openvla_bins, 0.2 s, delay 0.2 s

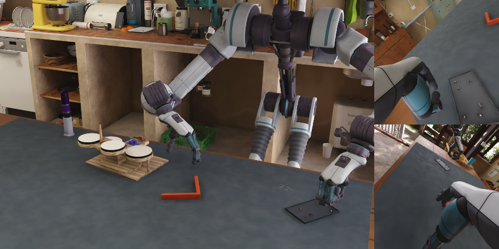R -19 112 1681, 0 93 37, 75 24 -61, 119, tips 22 -12 152, 34 128 154, 9 130 154. L 440 244 1341, -1 93 37, 78 -23 59, 0, tips 24 -44 134, 27 -72 136, 9 -54 93. Base. Camera 1547, 0 -93 -37

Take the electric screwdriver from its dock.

121 103 124 128 138 132 196 128 133 128 128 123 128 128 123 128 128 128 128 128 128 128 0 128 128 128 128 128 128 128 128 128 128 128 128
